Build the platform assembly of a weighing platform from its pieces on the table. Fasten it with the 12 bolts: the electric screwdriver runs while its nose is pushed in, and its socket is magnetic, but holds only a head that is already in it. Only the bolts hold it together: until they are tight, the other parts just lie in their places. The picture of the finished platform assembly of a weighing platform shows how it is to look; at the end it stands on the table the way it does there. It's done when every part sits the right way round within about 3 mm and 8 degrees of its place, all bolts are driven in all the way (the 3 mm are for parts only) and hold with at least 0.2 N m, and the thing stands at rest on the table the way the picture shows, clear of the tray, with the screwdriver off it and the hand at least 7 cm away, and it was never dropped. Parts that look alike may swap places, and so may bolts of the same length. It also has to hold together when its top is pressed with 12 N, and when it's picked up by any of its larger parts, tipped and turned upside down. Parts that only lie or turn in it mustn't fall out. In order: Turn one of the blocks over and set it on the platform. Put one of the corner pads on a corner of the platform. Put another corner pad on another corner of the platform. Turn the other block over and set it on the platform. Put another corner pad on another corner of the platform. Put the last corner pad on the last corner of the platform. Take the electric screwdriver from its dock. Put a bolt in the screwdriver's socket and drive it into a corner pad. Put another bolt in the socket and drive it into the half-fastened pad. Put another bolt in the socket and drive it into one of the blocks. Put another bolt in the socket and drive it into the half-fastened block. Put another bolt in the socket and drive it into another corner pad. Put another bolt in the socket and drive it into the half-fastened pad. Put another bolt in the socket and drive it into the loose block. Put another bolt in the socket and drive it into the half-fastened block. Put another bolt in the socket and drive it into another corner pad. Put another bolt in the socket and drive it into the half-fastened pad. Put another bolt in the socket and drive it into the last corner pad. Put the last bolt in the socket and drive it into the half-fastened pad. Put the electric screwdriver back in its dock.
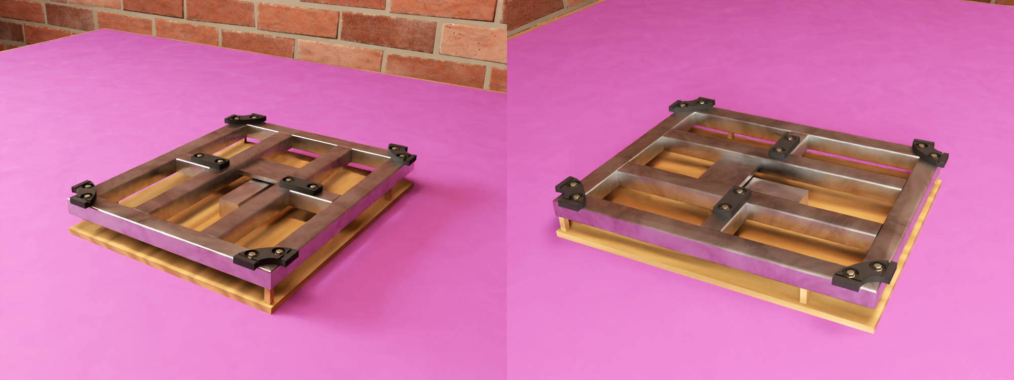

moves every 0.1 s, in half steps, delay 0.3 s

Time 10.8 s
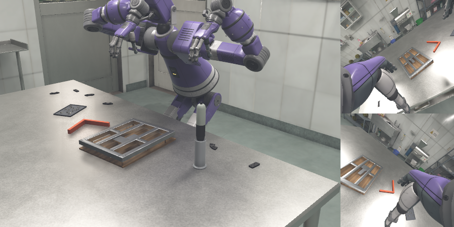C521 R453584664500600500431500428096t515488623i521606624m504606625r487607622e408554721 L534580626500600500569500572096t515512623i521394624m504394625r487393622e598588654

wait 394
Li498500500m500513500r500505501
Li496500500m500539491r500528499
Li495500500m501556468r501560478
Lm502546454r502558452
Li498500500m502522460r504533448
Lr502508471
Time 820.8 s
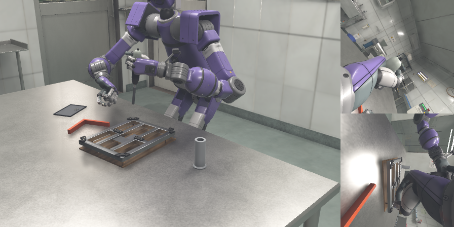C521 R430635632470558424593500463000t517540606i519553608m507544571r490541563e413618747 L457578621428480566566507575000t535435603i520461566m505462566r491465560e568621640

L418486531504516508500
L426486529504512504500
L436488527502510502500
L448492523502506502500
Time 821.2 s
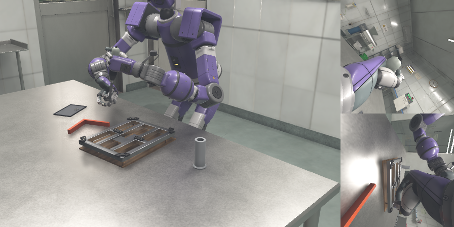C521 R430635632470558424593500463000t517540606i519553608m507544571r490541563e413618747 L438574628444470577578510561000t535435603i520461566m505462566r491465560e543626637

L460492519
L472494514
hold
L496500502
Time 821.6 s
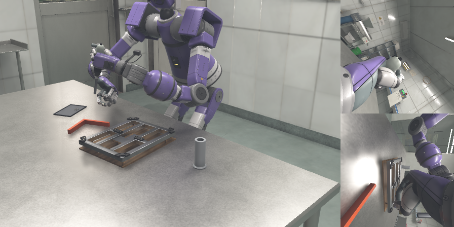C521 R430635632470558424593500463000t517540606i519553608m507544571r490541563e413618747 L426572634451466580582511555000t535435603i520461566m505462566r491465560e528625638

hold
hold
hold
Lm500491492
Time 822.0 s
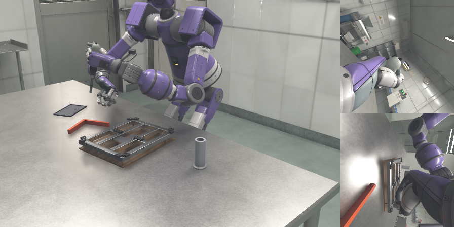C521 R430635632470558424593500463000t517540606i519553608m507544571r490541563e413618747 L421571636451466580583511555000t535435603i520461566m505462566r491465560e525625638

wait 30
Lr499491493
Lm500491493
hold
hold
hold
hold
hold
hold
hold
hold
Li501491492
hold
hold
hold
hold
Li501492491m500491492
hold
hold
hold
hold
hold
hold
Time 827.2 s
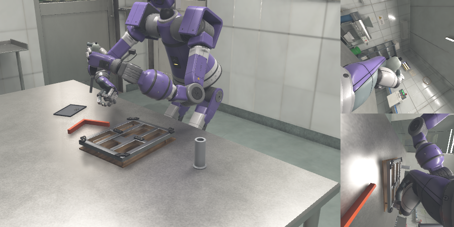C521 R430635632470558424593500463000t517540606i519553608m507544571r490541563e413618747 L421571636451466580582511555000t535435602i520461567m506462566r490465560e525625638

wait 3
R500500500498498500500 L502502498
R500500500498492498500 L504506496500502496500
R500502502496484496500 L500510492502504490500
R500502502494476492500 L494512488506504484500i501492490
R498502502492468488500 L486514484508506478500e510472464
R496500500490464488500 L478518482508510472500
R496500500490462486500 L474520482508510470500
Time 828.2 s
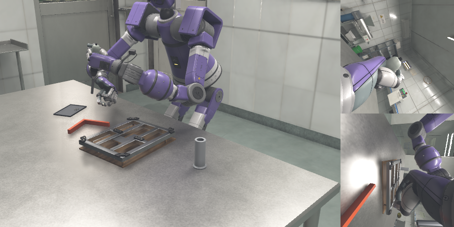C521 R430635632475557421595498469000t517540606i519553608m507544571r490541563e412616748 L421572635451467580584507554000t535435602i520461567m506462566r490465560e526624637

R496500500492462484500 L472522484510508470500
R498500500494464484500 L476522486508506472500m499492492
R498498498496466486500 L482520488506506476500
R498498498496476490500 L488516492502504482500
